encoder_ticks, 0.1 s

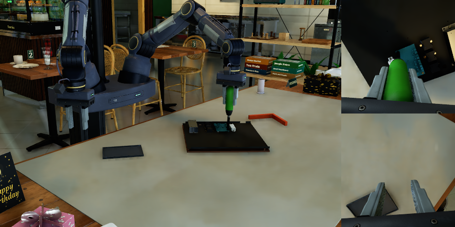R joints -3 34 -46 96 10 47 19, 423 -440 151, 0 0 -100, -87 -50 0, 40. L joints -4 59 5 59 -26 67 -57, 625 157 147, 0 -1 -100, -96 -27 0, 31. Torso joints 531. Base. Camera 1395 -1073 546, -63 71 -30, 75 67 1
2019,2438,1529,3138,2166,2582,2260,40,2007,2718,2100,2715,1752,2810,1396,31,531,0,0,2048

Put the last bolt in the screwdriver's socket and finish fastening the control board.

2019,2438,1528,3138,2166,2582,2261,40,2009,2720,2101,2720,1751,2801,1395,0,531,0,0,2048
